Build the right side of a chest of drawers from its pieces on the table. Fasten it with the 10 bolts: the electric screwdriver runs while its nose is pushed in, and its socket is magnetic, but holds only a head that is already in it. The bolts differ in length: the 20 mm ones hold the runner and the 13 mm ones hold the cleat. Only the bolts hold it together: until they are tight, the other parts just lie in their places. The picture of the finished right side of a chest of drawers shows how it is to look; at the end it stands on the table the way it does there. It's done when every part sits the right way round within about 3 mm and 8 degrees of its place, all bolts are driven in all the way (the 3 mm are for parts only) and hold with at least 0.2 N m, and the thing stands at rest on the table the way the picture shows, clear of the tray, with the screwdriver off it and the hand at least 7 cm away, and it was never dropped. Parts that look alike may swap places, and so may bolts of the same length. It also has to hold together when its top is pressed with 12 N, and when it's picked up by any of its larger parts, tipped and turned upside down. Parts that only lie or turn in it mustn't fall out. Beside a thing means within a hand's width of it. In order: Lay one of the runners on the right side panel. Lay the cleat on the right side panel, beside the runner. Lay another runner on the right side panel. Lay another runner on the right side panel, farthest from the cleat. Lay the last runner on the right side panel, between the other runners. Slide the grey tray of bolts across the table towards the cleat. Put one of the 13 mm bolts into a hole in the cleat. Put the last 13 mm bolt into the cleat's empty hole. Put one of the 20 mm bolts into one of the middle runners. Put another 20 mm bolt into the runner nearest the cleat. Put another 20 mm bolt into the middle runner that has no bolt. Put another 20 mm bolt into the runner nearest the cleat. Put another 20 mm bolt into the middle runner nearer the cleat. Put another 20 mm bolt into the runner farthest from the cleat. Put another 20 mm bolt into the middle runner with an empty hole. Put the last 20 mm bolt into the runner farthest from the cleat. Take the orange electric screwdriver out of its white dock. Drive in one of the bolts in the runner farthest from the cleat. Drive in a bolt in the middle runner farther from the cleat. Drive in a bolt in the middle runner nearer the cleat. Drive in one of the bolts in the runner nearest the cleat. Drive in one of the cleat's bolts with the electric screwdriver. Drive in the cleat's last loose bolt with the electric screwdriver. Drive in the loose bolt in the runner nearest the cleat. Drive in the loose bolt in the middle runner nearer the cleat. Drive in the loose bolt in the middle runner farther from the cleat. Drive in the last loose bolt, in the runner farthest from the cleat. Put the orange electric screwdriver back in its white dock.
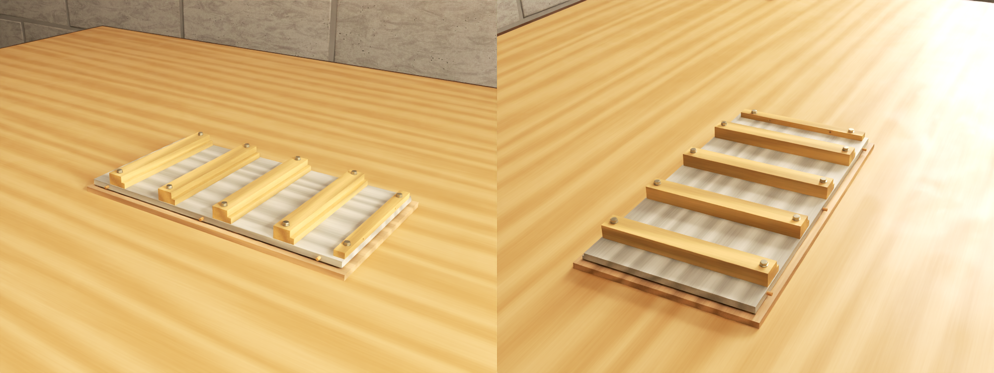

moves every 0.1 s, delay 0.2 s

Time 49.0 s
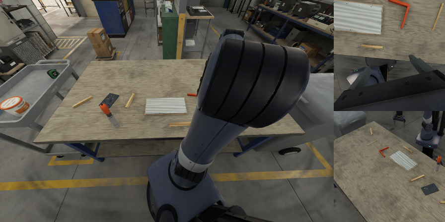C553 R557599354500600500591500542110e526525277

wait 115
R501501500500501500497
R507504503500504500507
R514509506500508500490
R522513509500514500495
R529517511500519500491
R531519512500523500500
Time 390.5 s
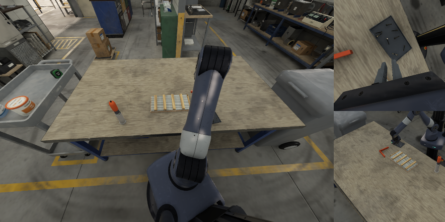C553 R561659374512593464486466407012e535549332

R516499491501506527500
R517500492505506526500
R517502492509505526500
R517503492512504525503
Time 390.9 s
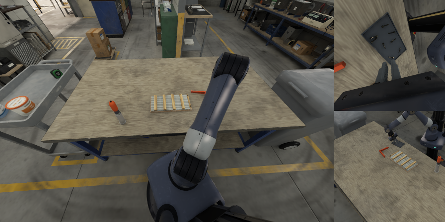C553 R569658370471589464492460409012e551555333

R518502493514504523500
R519502494517504521496
R520503494518504519495
R520505494517504516500
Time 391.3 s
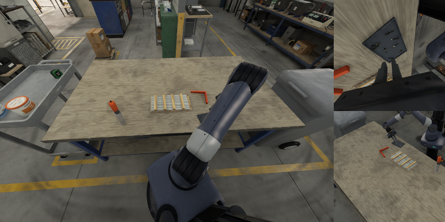C553 R577660368439577483498477403015e567562328

R516508495514503511500
R505513497507501505500
R498513499
R497507500
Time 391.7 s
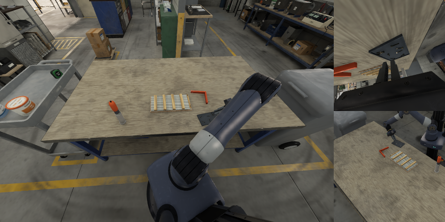C553 R584663365424564503496500400010e579569323

hold
hold
hold
hold
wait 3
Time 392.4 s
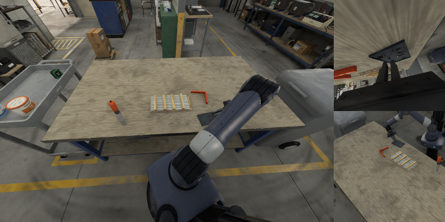C553 R584665365424564503496500400010e580571323

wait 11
R499500500
R494502500
R489504500500499500500
R486505500
R485507500500499500500
R488507499
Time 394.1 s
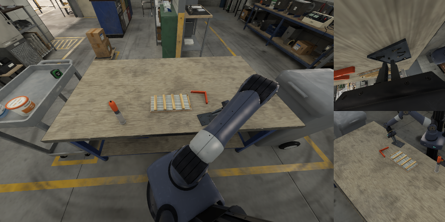C553 R581667366423564502497500400010e579571324

R492506499
R496505500
R498504500
hold
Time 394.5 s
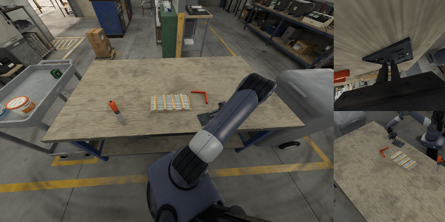C553 R577670366423564502497500400010e578571325

R500501499500500500490
hold
hold
R499500499
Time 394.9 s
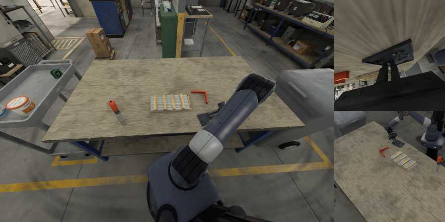C553 R577670366423564502497500400007e578571326

hold
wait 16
R499497500
R497489500
R492483502498499498500
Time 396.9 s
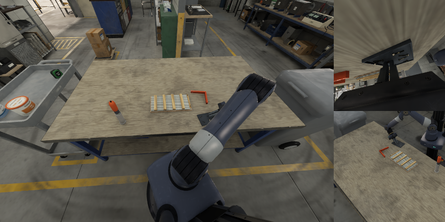C553 R576670366423564502497500400006e578571326

R482484505491496494500
R474488508484494490500
R471490510481494487500
R471490510481494484500
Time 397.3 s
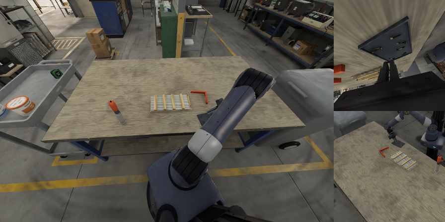C553 R571664367427568493501490400006e573566327

R472492509483494482500
R472493508485494480500
R472492507488494478500
R472491506490494476500
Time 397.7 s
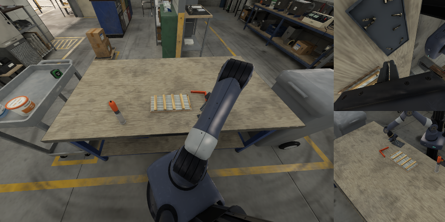C553 R559661372448578466504463407006e558562334

R472492506493494475500
R472494506496494475500
R472494506499495475500
R471493505502495475500
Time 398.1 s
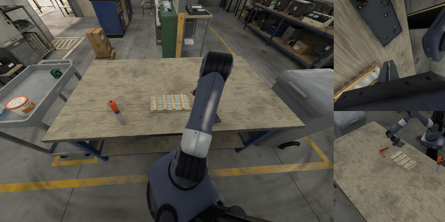C553 R547658375482586452495450413006e541557338

R470494504506494475500
R470496503509494476500
R469497505512494478500
R467497506514494480500
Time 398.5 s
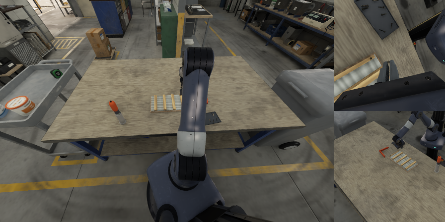C553 R534655377519588456485458410006e524552337

R466497506517494483500
R466499505518494485500
R469504504516494489500
R474509503512495493500
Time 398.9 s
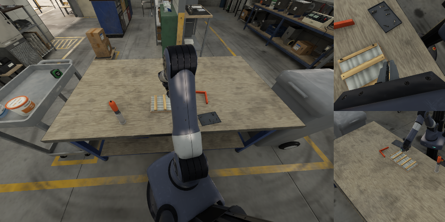C553 R523657380548585479487484402006e512550332

R486513501506498497500
R496512500
R500507499
hold
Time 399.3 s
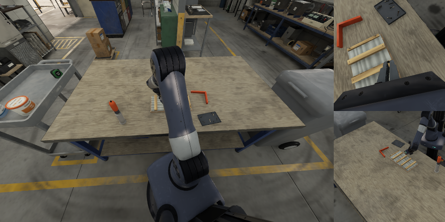C553 R514661381556582494491499400006e502551330

hold
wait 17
R501501500501500500500
R501503500502500500500
R501503500
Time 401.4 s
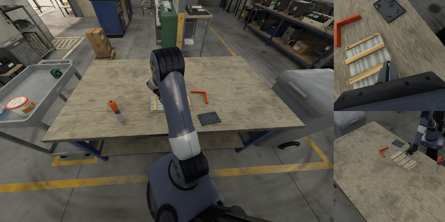C553 R514662381556583494491499400006e502552331

R501503500
R501503500
hold
R501501499
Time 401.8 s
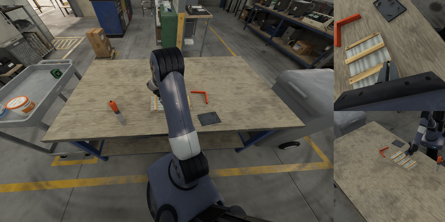C553 R514664381556583495491501400006e502552331

hold
hold
R501500500
R500501500
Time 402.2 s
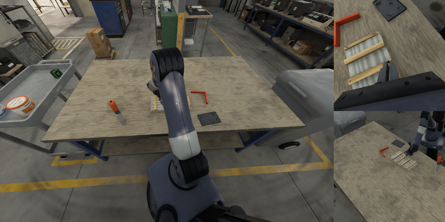C553 R514664381556583495491501400006e502553331

hold
hold
hold
hold
hold
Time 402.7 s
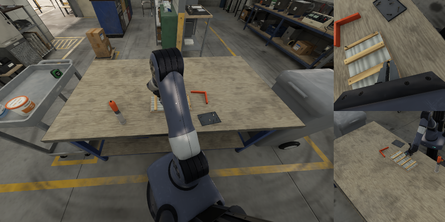C553 R514665381557582495491501400006e501553332

hold
hold
hold
hold
hold
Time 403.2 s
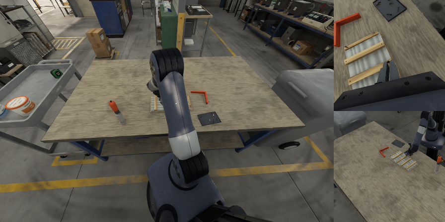C553 R514665381557582495491501400006e501553332

hold
hold
hold
hold
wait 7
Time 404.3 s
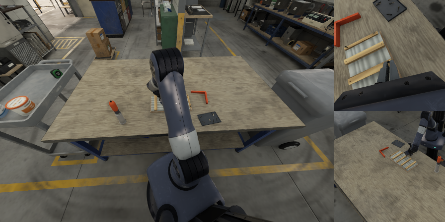C553 R514665381557582495491501400006e501553332

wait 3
R500500499
R500498499501500501500
hold
R500500499
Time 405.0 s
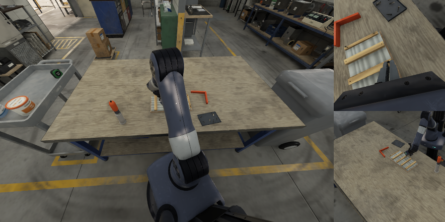C553 R514665381556583496491501400006e501553332

R500501499500500501500
R501501500
hold
R502501500
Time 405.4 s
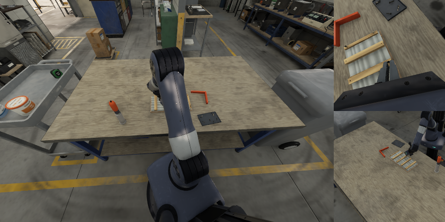C553 R514665381555583496491501400006e502552331

hold
R500501499
hold
R499500500
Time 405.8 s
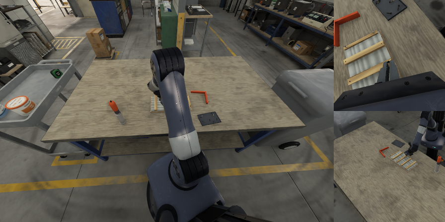C553 R514665381555583496491501400006e502553331

R500500500
R501501500
hold
R501500500
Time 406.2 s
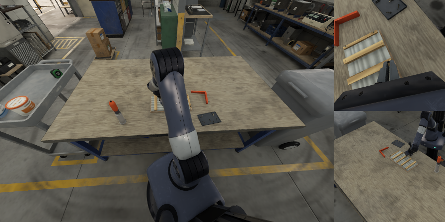C553 R514665381555583496491501400006e502553332

R501500500
R501501500
R500501500
hold
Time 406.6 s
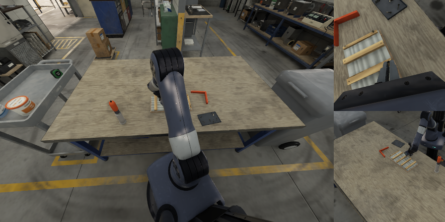C553 R514666381555583496491501400006e502553332

R500500500
R501501500
hold
hold
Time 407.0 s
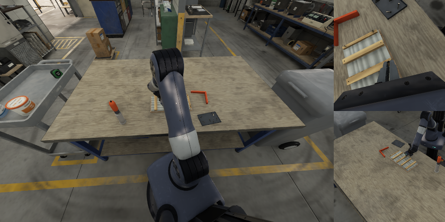C553 R514666382555583496491501400006e501553332

hold
hold
hold
hold
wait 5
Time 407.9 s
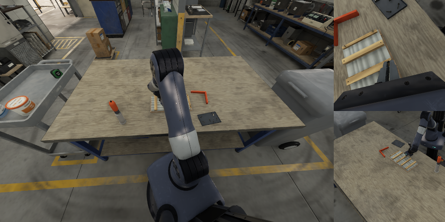C553 R514666382555583496491501400006e502554332

hold
hold
hold
hold
hold
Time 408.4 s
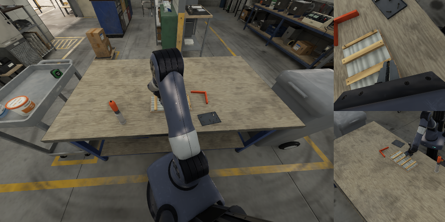C553 R514666382555583496491501400006e502554332

hold
hold
R501500500500500500515
R501500500500500500508
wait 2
R500499499
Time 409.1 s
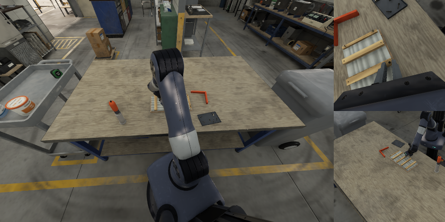C553 R514667382555583496491501400014e502554332

R500498500
R500497500
R500495499
R500492499
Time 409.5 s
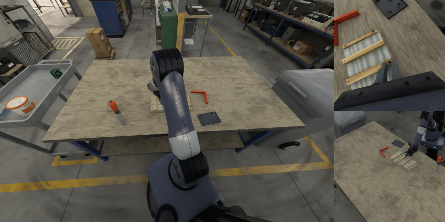C553 R514666382555583496491501400014e501554332

R501486499
R505483497499501501500
R515486491494503504500
R526491485488506509503
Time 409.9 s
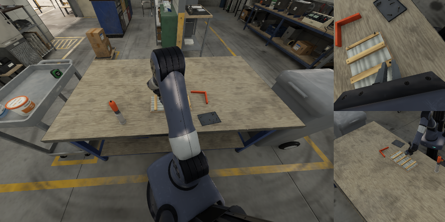C553 R514662382555583496491501400014e502552330

R530495481486508513500
R530497478486510516496
R527499478487510518500
R525499479488510520500
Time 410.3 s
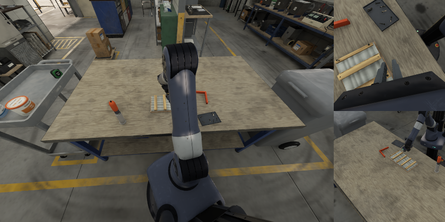C553 R524658375541588476483482403017e511548329

R523499480491510522500
R522500481495510523500
R523501482498510523500
R522501485501510523503
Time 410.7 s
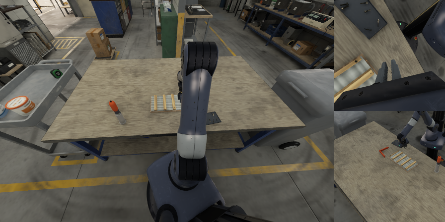C553 R535658366507591458478461411013e525547329

R522501487504511523500
R521501488507512522500
R521500489510512520500
R522500490512512519503
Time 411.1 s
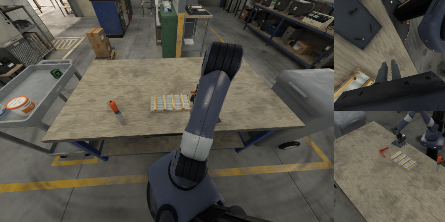C553 R542656360469588464477456413013e537545326

R522502491515512517495
R523504491516513514500
R524503491518514511500
R525504491519514509500
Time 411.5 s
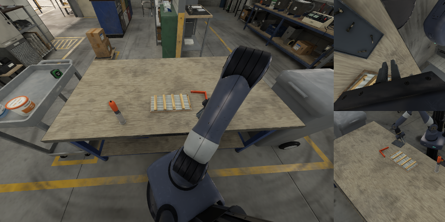C553 R551657356441580490471467410011e552545319

R528504490519514507500
R531505489518514504500
R529508490516512502500
R522512492512509501500
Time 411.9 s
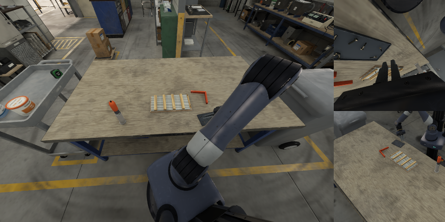C553 R563659352433570525455488412011e565547310

R510515497506505500500
R500514501
hold
hold
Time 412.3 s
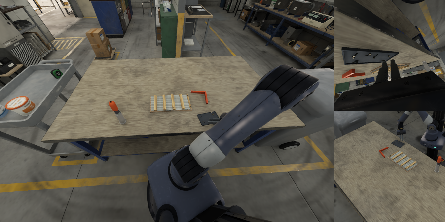C553 R570664349436564542445500417011e574551305

R499500500
hold
hold
hold
hold
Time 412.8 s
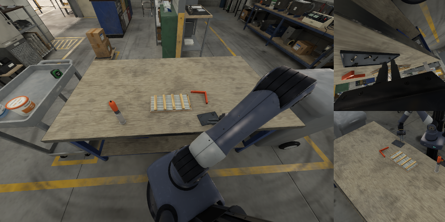C553 R570666350436564542445500416011e575552306

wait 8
R499500500
R494502503500499500500
R489505505
R488506506500499500500
R489506506
R491506505
